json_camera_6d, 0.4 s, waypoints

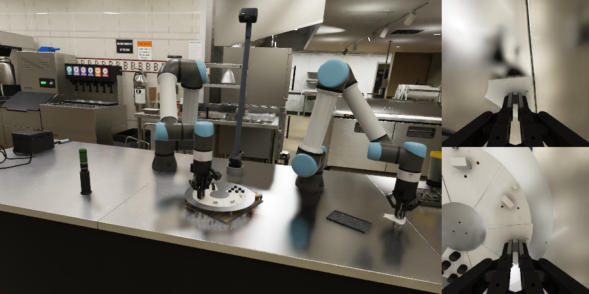R -83 192 1112, -6 97 25, -64 15 -76, 8. L 748 275 1110, -5 97 24, 93 13 -35, 7. Camera 532, 5 -97 -25
{"right": {"position": [-0.083, 0.192, 1.112], "rotation": [0.770, 0.202, -0.605, -0.635, 0.155, -0.757], "gripper": 0.008}, "left": {"position": [0.748, 0.275, 1.110], "rotation": [0.367, -0.209, 0.906, 0.929, 0.131, -0.346], "gripper": 0.007}}

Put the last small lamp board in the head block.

{"right": {"position": [-0.081, 0.193, 1.114], "rotation": [0.770, 0.202, -0.605, -0.635, 0.155, -0.757], "gripper": 0.006}, "left": {"position": [0.748, 0.275, 1.110], "rotation": [0.367, -0.209, 0.906, 0.929, 0.130, -0.346], "gripper": 0.006}}
